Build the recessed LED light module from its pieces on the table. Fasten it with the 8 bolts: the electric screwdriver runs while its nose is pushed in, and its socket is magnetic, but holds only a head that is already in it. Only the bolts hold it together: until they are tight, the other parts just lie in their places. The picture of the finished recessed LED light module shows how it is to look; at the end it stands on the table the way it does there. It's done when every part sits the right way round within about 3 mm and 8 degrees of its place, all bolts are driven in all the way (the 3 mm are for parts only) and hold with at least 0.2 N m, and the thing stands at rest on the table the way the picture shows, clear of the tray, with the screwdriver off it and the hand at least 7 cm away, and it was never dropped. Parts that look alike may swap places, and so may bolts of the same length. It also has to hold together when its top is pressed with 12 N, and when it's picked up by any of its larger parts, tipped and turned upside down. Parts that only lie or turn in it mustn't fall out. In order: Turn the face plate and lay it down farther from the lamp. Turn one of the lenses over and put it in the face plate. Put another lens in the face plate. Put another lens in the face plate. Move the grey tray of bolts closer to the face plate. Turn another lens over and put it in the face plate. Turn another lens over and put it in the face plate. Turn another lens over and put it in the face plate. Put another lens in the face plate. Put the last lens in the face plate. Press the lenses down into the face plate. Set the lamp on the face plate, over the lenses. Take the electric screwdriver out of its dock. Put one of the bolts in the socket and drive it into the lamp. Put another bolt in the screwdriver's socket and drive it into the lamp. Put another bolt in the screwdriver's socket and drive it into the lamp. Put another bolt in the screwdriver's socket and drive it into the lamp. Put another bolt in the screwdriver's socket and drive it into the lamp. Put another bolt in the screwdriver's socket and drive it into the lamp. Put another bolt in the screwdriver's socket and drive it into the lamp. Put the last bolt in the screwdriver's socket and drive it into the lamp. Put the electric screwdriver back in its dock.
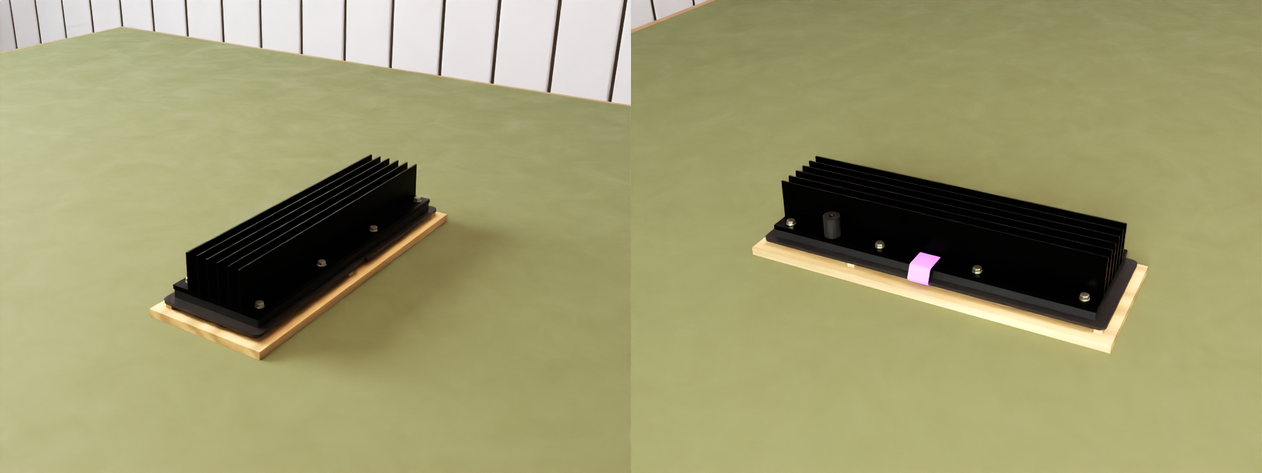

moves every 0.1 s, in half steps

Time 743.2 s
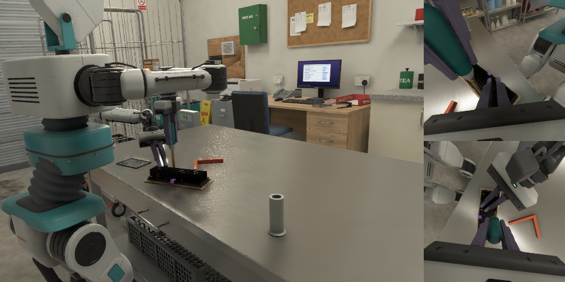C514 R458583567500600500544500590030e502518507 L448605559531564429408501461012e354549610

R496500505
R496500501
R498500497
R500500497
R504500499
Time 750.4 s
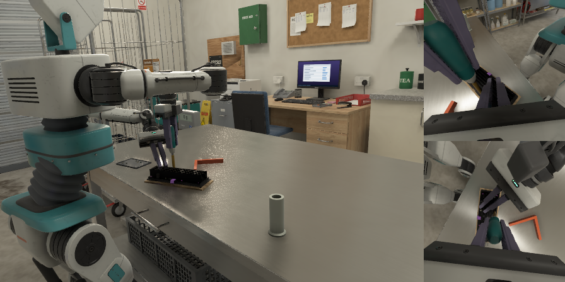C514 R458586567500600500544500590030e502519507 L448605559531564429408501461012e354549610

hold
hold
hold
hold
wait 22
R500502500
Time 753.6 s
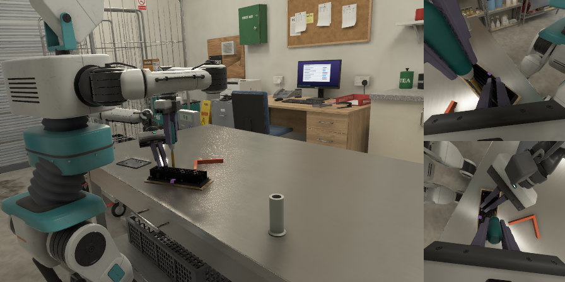C514 R458582567499600500544500590030e502517507 L448605559531564429408501461012e354549611

R495460516496524498500
R489472523493542500500 L497502500
R488482531488558501500 L498494501
R487488537487570502500 L495484506501496502500
R489492536490574503500 L489476518505486504500
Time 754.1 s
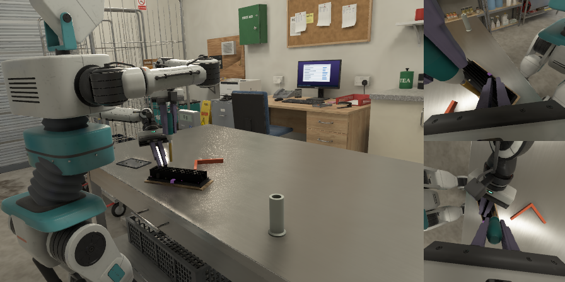C514 R455574573498600493574507567030e496513516 L448604559530564430408500460012e353548611

R491492532491572504500 L478480531512474506500
R494492529490572507500e488494514 L469490545516460508500
R497494527492574509500 L462496556516452511500
R498496521494574509500 L459498555515450514500
R496496515494572512500 L458500554515450516500
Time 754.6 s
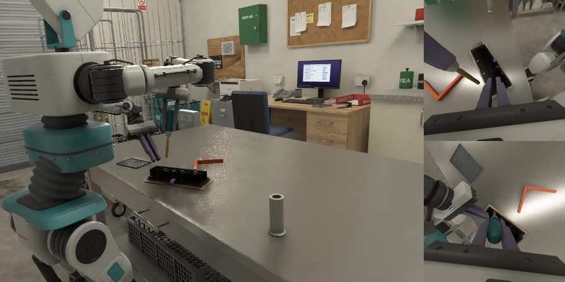C514 R454572582484598489599517502030e494513520 L440601571545575452427501432012e335536617

R497494512497572512500 L459500555512448519500
R496494508497572512500 L459500555510448520500
R494494505500572513500 L459500558511448522500
R490494503501572514500 L460502560509448523500
R487496500502568513500 L461502559504448522500e496482505
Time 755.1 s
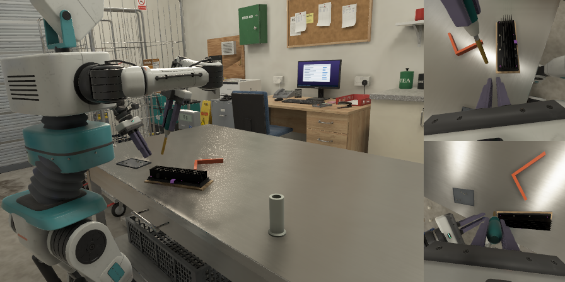C514 R452571584469595504574527438030e500516510 L428601587546587485468501405012e326528618

R486496498503560510500e523498458 L461502559502446523500
R486494498502548509500 L460504557501446524500
R489494498502536506500 L463504555499448523500
R490502497501526504500 L463508555497448522500
R494498499501516504500 L465506553495448524500
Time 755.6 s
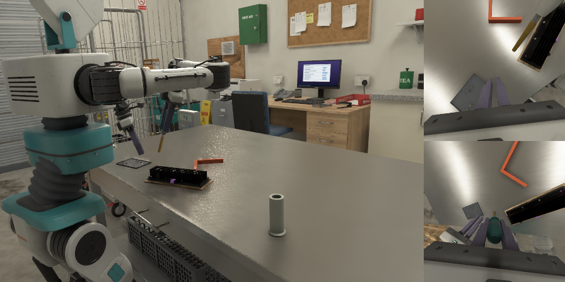C514 R448571584467592523533534412030e505515502 L417602604526596506524500403012e327524618

R496498498500508503500 L465510551492446523500
R499498498500502500500 L469516548489446523500
L470524547485444521500
L474530542486444518500
L477534537485448516500
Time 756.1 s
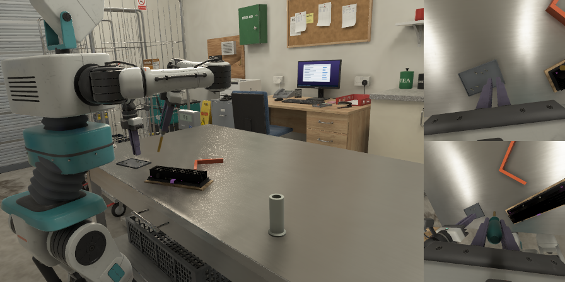C514 R448570584467591524529534411030e505515501 L408607618503600502570500429012e332525619

L483534530485454514500
L486530525487460510500
L488526517490470507500
L493516510494480505500
L498508507497490502500
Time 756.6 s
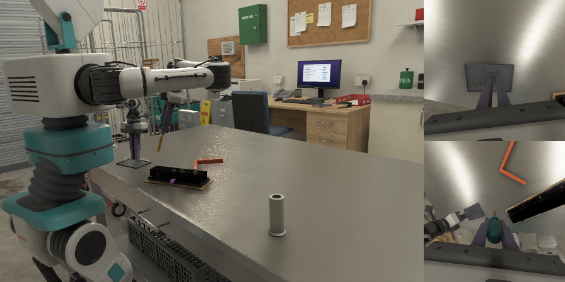C514 R448570584467591524529534411030e505515501 L404615624495599490590500456012e336529618

L498504504498496501500
hold
hold
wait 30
L500500500500500500497
L501502502500502500506
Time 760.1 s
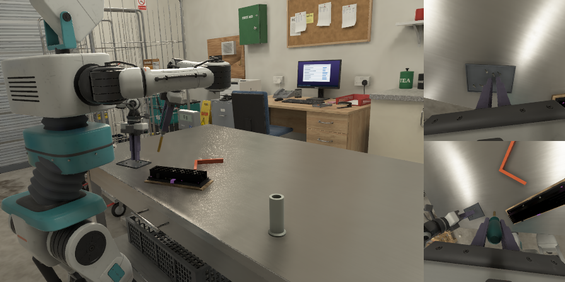C514 R448570584467591524529534411030e505515501 L404615624494599489591500458012e336530618

L501506502
L500508500500502500500
L498510501500504500500
L498510501500504500500
L498510501
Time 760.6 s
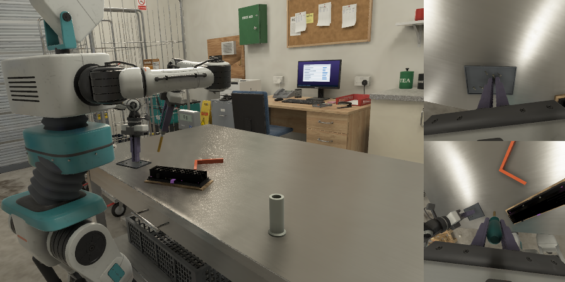C514 R448570584467591524529534411030e505515501 L404617625494599489589500455008e337531618

L498508501502502499500
hold
L499504498500500500500
hold
L500504500
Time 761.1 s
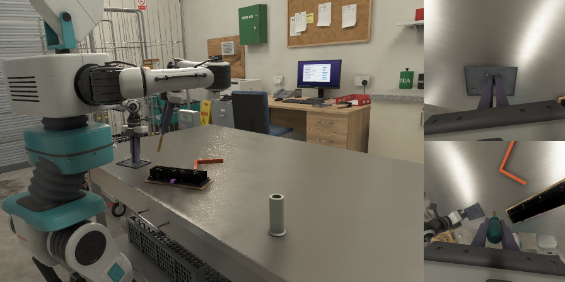C514 R448570584467591524529534411030e505515501 L404619625494599490589500455008e337531618

L500504500
L500504500
L500506500
hold
L500500500
hold
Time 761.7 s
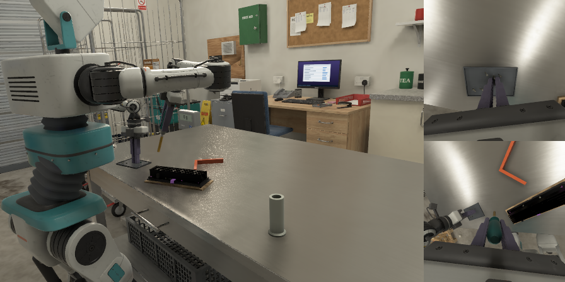C514 R448571584467591524529534411030e505516501 L404619625494599490589500455008e337532618

hold
hold
hold
hold
L500500500500500500492
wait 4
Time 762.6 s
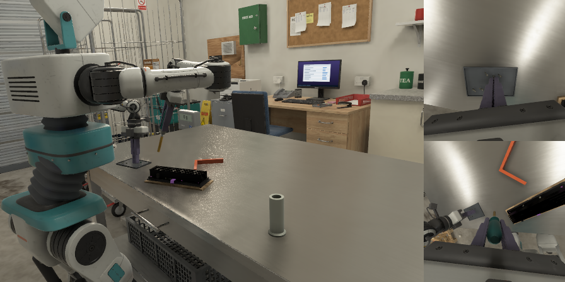C514 R448570584467591524529534411030e505515501 L404619625494599490589500455002e337532618

hold
hold
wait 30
L500496500
L500488500
L499480498502506499500
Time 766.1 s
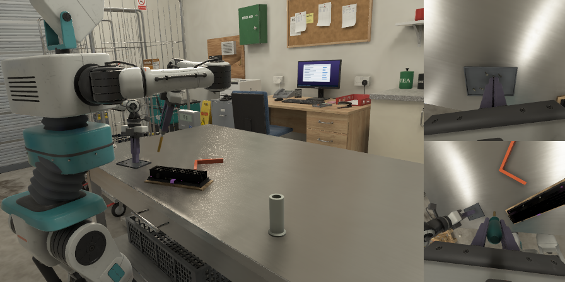C514 R448570584467591524529534411030e505516501 L404618625494599490589500455002e336531618

L500476497503516498500
L501472494506532495500
L502470493511548492500
L504472489512558489500
L510472487512564486500
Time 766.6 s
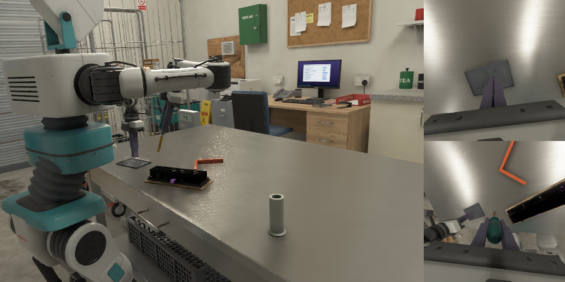C514 R448570584467591524529534411030e505516501 L404611623499600499567500426002e332527618

L515478484511568484500
L518486481508570481500
L522492479505568479500
L524498475503568478500
L529502469501564474500e474502495
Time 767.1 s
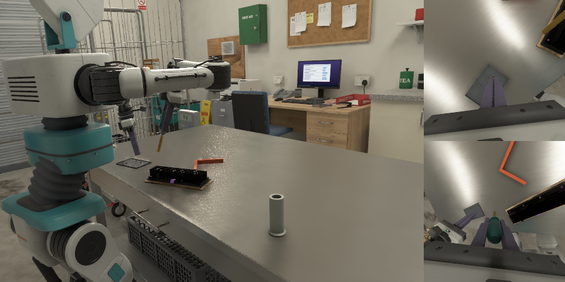C514 R448570584467591524529534411030e505516501 L410607617518598501507500400002e324527618

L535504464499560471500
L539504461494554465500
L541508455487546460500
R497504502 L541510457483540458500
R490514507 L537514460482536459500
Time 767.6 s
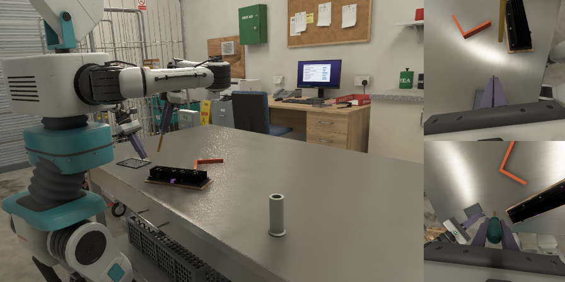C514 R448571584467591524529534411030e505516501 L421609606546586478459499409002e317532615

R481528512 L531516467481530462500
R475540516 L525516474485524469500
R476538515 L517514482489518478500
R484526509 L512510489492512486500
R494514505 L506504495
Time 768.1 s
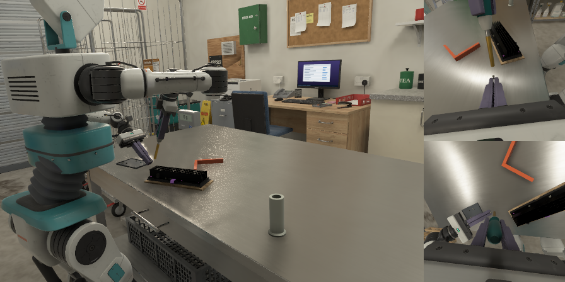C514 R442580587467591524530534411030e502520506 L427613600559568456441500419002e318543612

L502502499499502498500
hold
L499500498
hold
hold
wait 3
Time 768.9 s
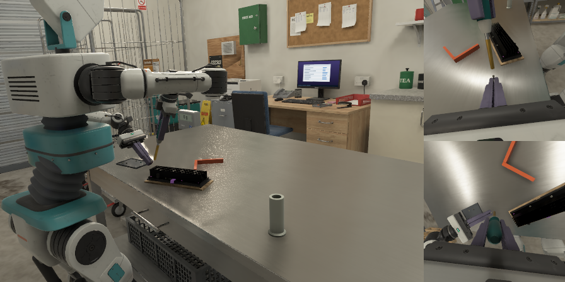C514 R442581587467591524529534411030e502520506 L427613599559567455440500420002e318543612

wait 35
R495498504
R486498511
R481500514
R482506513
R487510510
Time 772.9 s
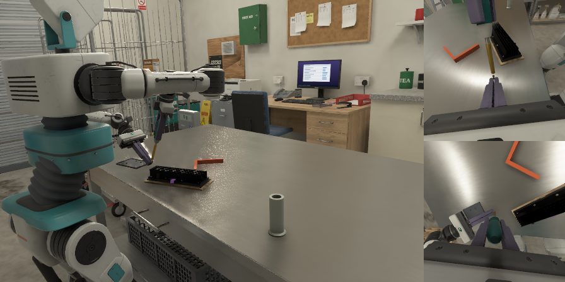C514 R438581590467591524530534411030e500520510 L427613599559567455440500420002e318543612

R495510504
R498504501
R498502501
hold
R497500502
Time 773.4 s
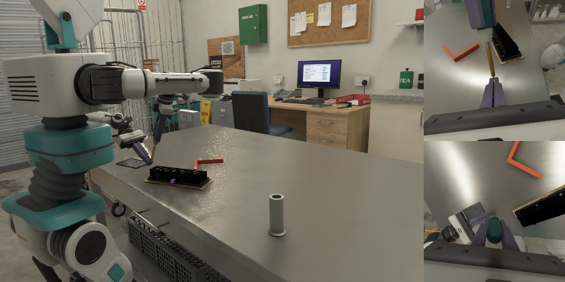C514 R438583591467591524529534411030e500521511 L427613599559568456440500420002e318543612

hold
R499500498
hold
hold
hold
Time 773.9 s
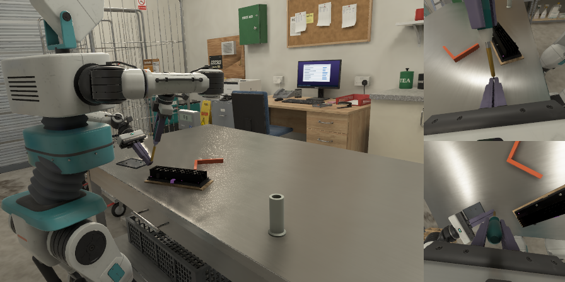C514 R438583591467591524529534411030e500521511 L427613599559568456440500420002e318543612

hold
hold
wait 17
R497502500503492498500
R496504501506482495500
R497504500509476496500 L500500500
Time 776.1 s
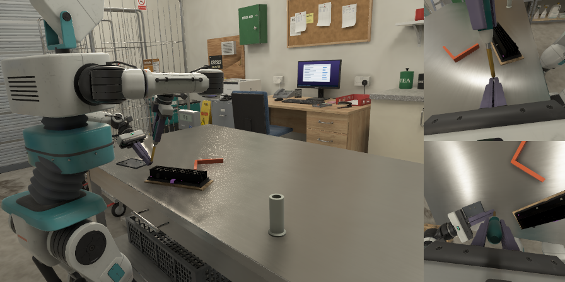C514 R437583591468591524538536415030e500521511 L427613599559568456440500420002e318543612

R498502501509476496500
R500500500508476494500
R498500501508476494500
R498502501506476495500
R498502501508478497500
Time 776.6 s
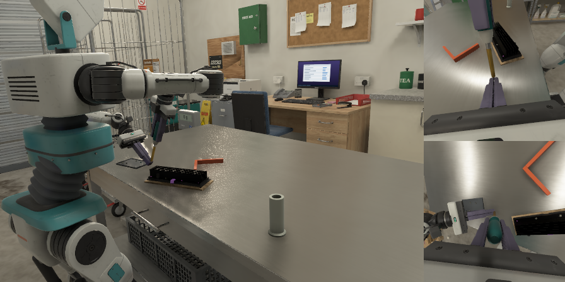C514 R437583591468592524556539427030e500521511 L427613599559568456440500420001e318543612

R497502500509478496500
R497500500509476496500
R500500500508476494500
R498502501508476494500
R500502500509476496500
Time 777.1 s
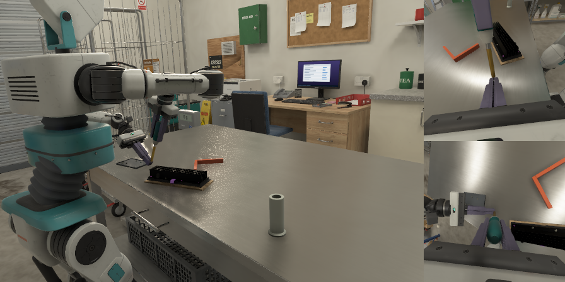C514 R438583591468591524575540447030e500522511 L427613599559568456440500420001e318543612

R500500500509478496500
R498500501508478494500
R497500502508478494500
R498500501509476496500
R500500500509476496500
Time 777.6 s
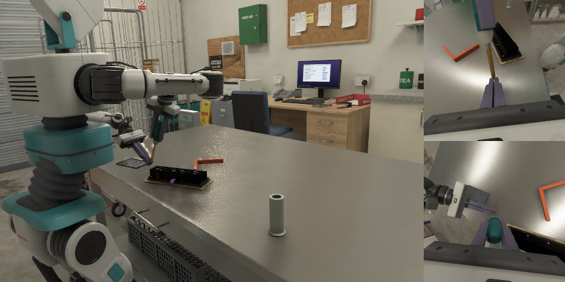C514 R438583591467591524586539468030e500522511 L427613599559568456440500420002e318543612

R500500500509478496500
R498502501508478494500
R498502501508476494500
R498500501508478494500
R500500500509478496500
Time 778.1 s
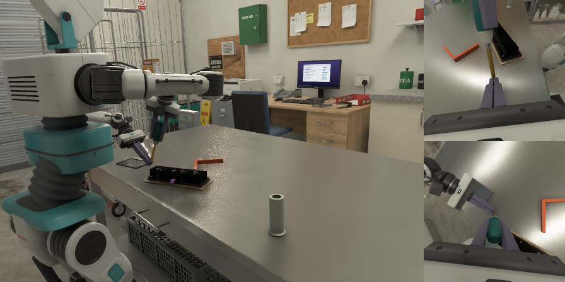C514 R438583591468592524593536488030e500523511 L427613599559568456440500420001e318543612

R499500498509476496500
R497500500509478496500
R497500500508478494500
R500500500508476494500
R500502500508478497500
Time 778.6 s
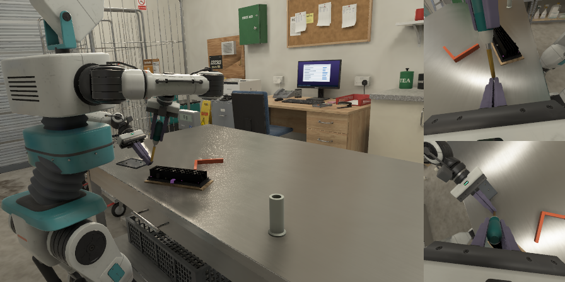C514 R438583591468592524595530512030e500523511 L427613599559567456440500420002e318543612

R500502500501496502500
R498500501494514505500
R498498501495514504500
hold
hold
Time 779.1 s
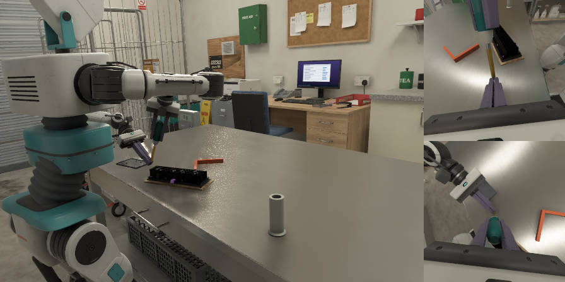C514 R438583591468591524595531509030e500523511 L427613599559567456440500420002e318543612

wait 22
L500500500500500500514
L500500500500500500510
hold
hold
hold
L500500500
L498500501
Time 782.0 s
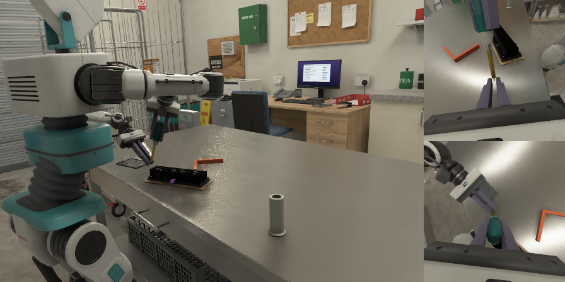C514 R438583591467591524594532509030e500523511 L427613599559567456440500420012e318543612

L492502506
L484502509
R503492498499494498500 L491494504500502500500
R508482491498488497500 L502484496500506500500
R517472482495478494500 L508480491500506500500
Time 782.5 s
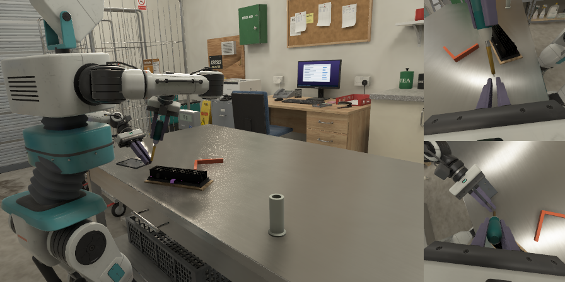C514 R438582590467592523594531512030e500522511 L425612600559567455439500421012e318543612

R527466473494468489500 L507480490499506498500
R534468462495460486500 L506480491499506498500
R541474452494458485500 L509476488500506500500
R544480445495458484500 L527466470500512500500
R543486441495458484500 L546458448499520498500
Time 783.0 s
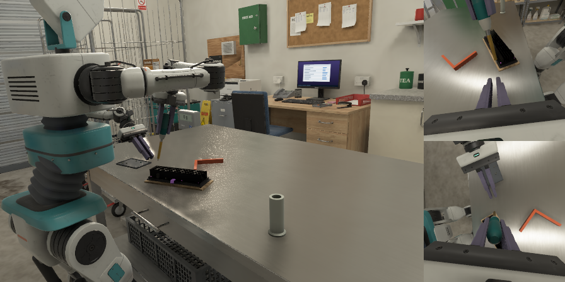C514 R448574579475597506587520545030e501516508 L429605596555567450433500426012e321541613

R542490436496460485500e516478468 L558464437499522498500e567496513
R543494433498462484500 L563478434499520498500
R540496430501462484500 L565490430499520498500
R538496430499462486500 L564498428500520500500
R538496430499464486500 L564502428500518500500
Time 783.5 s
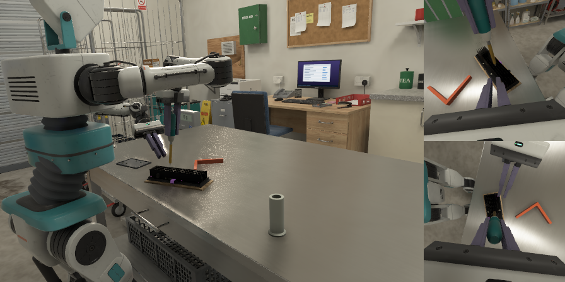C514 R460573560489599499566508575030e507512497 L446599577544566439419500441012e343543614

R536496434502466486500 L564504428499518498500
R530498440502470489500 L563502431499518498500
R524500452501478492500 L560502436499518498500
R516500468501486494500 L548504447499516498500
R510498480500490497500 L537506460499512498500
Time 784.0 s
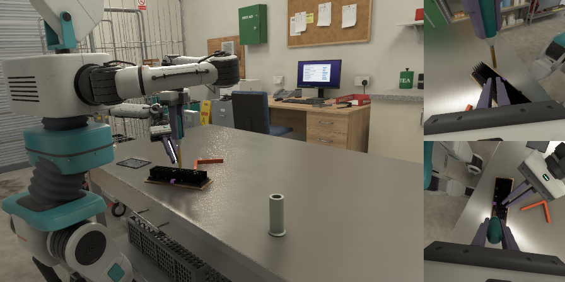C514 R468573545499600500546500589030e510511484 L463600559533564431410500457012e366546607

L524504475502508499500
L512502486502504499500
L506502495500502500500
hold
hold
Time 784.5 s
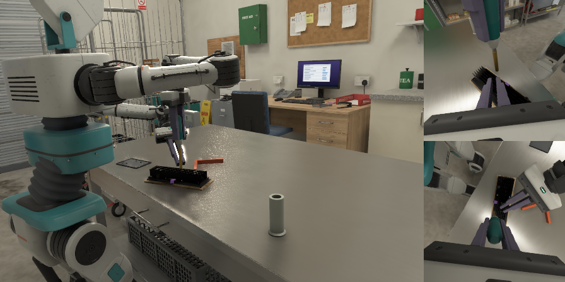C514 R468573544500600500544500590030e510511483 L467601555530564430408500461012e372546604

hold
hold
hold
hold
hold
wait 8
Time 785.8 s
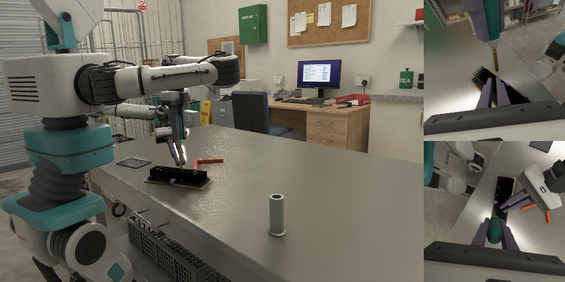C514 R468573544500600500544500590030e510511483 L466601555530564430408500461012e372546604

hold
hold
hold
hold
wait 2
R500504500 L500502500
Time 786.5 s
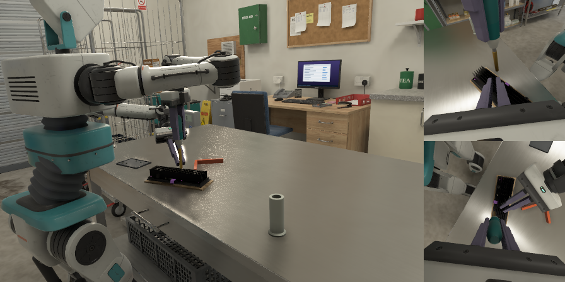C514 R468573544500600500544500590030e510511483 L466601555530564430408500461012e372546604

R498512501 L500508500
R494522502 L500514500
R492534503 L498520501
R495536504 L498520501
R498526501 L500516500
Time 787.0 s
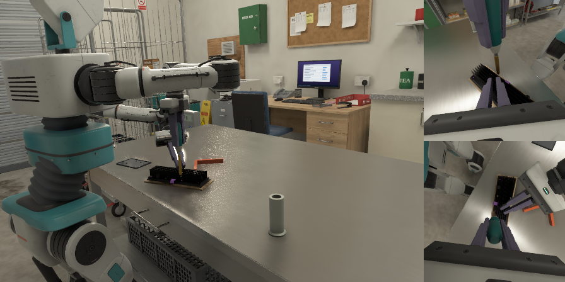C514 R467579545500600499544501590030e510515484 L466605555530564430408500461012e372548603

R501516502502500499500 L500508500
R503510500
R503506500
hold
R501500502
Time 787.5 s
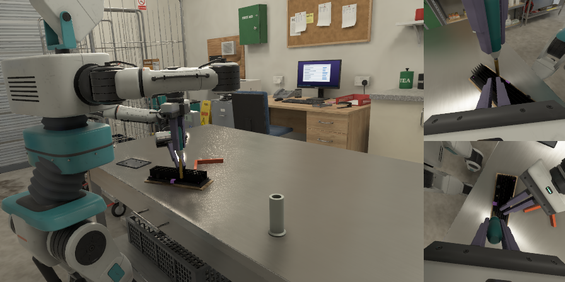C514 R467583545500600500544500590030e510516483 L467605555530564429408500461012e372548603

R501500504
R498500504
R497500500
R498500497
R502500496
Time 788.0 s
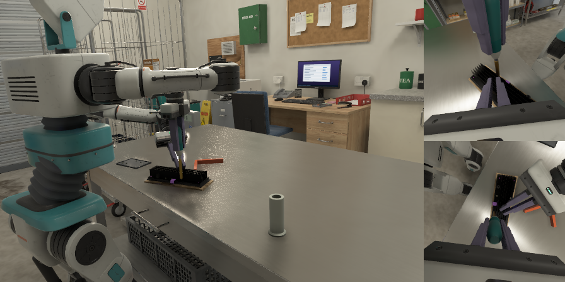C514 R467583545500600500544500590030e510516484 L467605555530564429408500461012e372549603

hold
R504498502498500501500
R501498504e499492508
R497500502
R494500499
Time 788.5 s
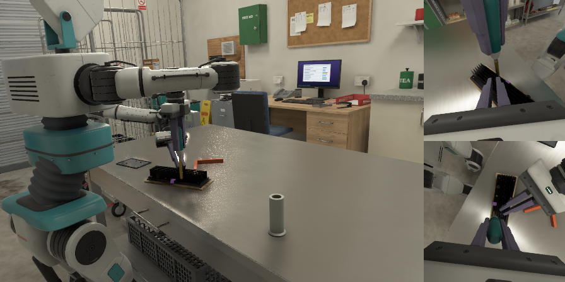C514 R467584546500600500544500590030e510516484 L467605555530564429408500461012e372548603

R499500496
R502498496
R506498501
R504500505
R500500503
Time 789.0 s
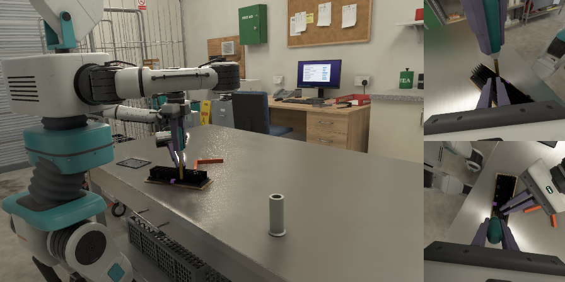C514 R468584545499600500544500590030e510516483 L467605555530564429408500461012e372548603

R497500500
R499502498
hold
R500502500
R500500500
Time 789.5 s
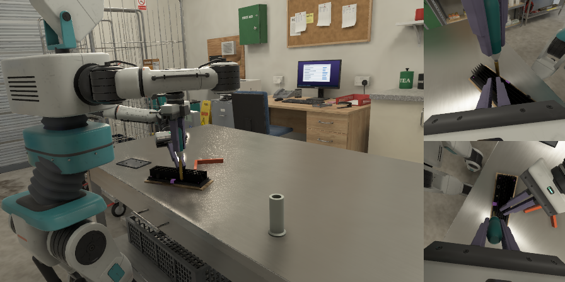C514 R467584545500600500544500590030e510516484 L467605555530564429408500461012e372548603

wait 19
R500500500
R500502500
R500504500
R500506500
R500510500
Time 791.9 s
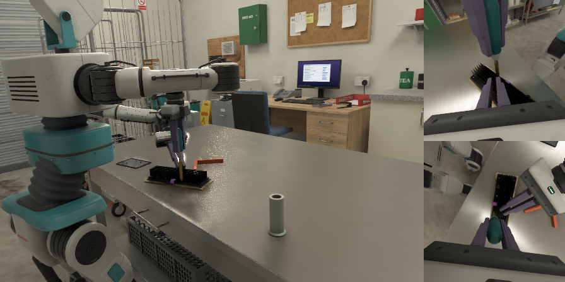C514 R467585545500600500544500590030e510516484 L466605555530564429408500461012e372548603

R500512500
R500512500
R500512500
R500512500
R500512500
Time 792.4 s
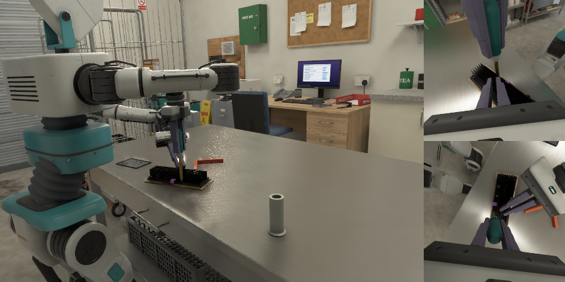C514 R467586545500600500544500590030e510517484 L466605555530564429408500461012e372548603

R502514499
hold
hold
R500514500
hold
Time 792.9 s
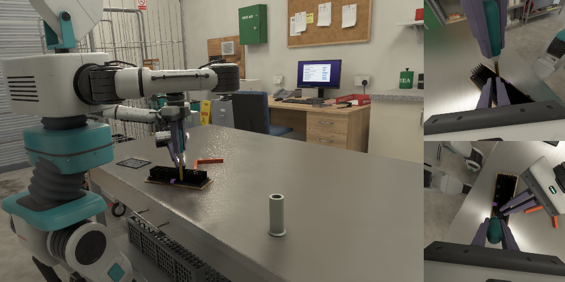C514 R467586545500600500544500590030e510517484 L466605555530564429408500461012e372548603

hold
hold
hold
hold
hold
